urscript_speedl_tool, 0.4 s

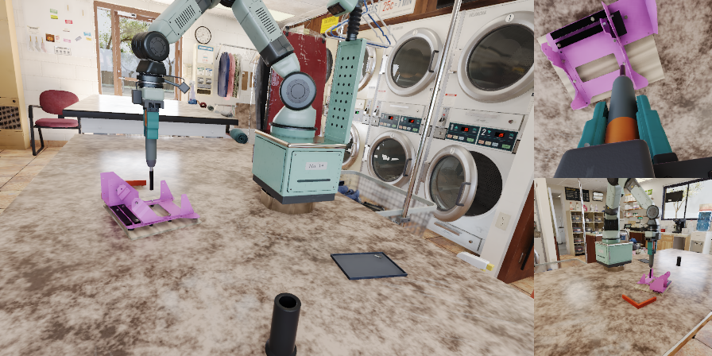R -310 144 815, -1 100 -1, -53 0 85, 30. Camera 371, 3 28 96, 99 -10 0

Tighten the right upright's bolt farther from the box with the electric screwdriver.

speedl(in_tool([-0.002, 0.001, 0.007, 0.00, 0.00, 0.00]), a=5)
rq_move(255)
